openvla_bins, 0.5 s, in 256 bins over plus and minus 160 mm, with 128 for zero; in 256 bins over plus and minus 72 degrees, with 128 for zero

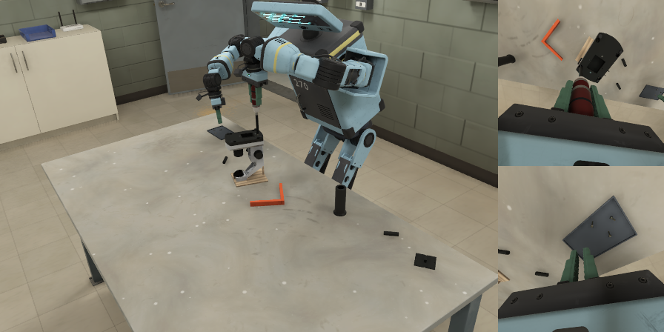R -148 -230 2330, 17 94 31, -8 -30 95, 11. L 26 -252 1765, 6 87 48, -55 -38 75, 31. Base. Camera 983, -6 -88 -48

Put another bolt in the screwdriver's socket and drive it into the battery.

121 141 178 141 107 129 25 128 128 128 128 128 128 49 128 128 128
